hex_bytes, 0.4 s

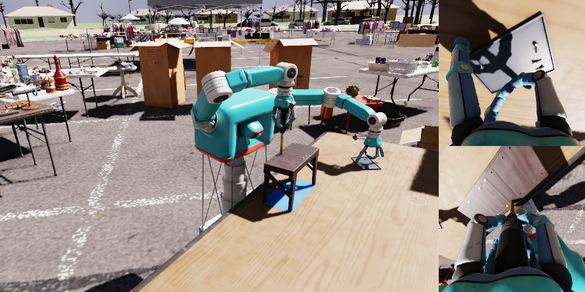R 254 399 1200, 0 100 1, -81 0 58, 28, tips 0 -21 122, 20 0 123, 0 21 122, -20 0 122. L 781 689 1464, 0 100 0, -32 0 95, 0, tips 0 6 110, 83 0 118, 0 -5 110, -83 0 118. Base. Camera 722, -1 38 93, 100 2 0

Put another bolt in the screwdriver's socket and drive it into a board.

7E87F87277FE7E4802E688008008008008008008008008008008008009F582163E836849CACFF380080080080C8007F1800800800800800800800800800
